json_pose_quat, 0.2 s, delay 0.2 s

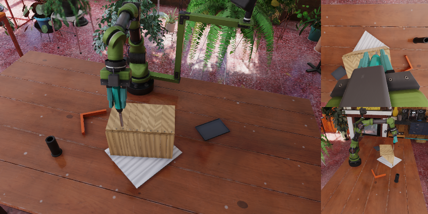R 500 98 335, 34 8 -94, 20 -98 -1, 32. Camera 1028 377 887, -70 -17 -70, -25 97 2
{"arm": {"position": [0.500, 0.098, 0.335], "rotation": [0.021, -0.980, -0.100, -0.174], "gripper": 0.032}}

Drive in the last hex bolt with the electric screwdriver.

{"arm": {"position": [0.492, 0.096, 0.323], "gripper": 0.000}}
